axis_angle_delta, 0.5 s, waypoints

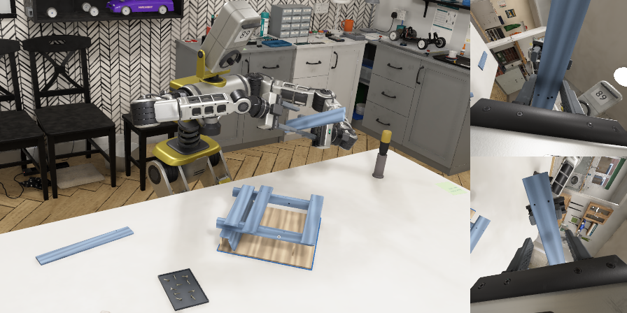R 462 -37 349, 40 85 -35, -33 48 81, 60. L 456 15 316, -40 -85 35, -33 48 81, 43. Base. Camera 1391 -1341 944, -61 67 -42, 72 69 7

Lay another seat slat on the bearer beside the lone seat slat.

right position: 1.4 3.0 -1.1; gripper: 5.7
left position: 0.0 0.0 0.0; rotation: -0.76 -0.65 0.08 0.1; gripper: 3.3
base: 0.0 0.0 0.0
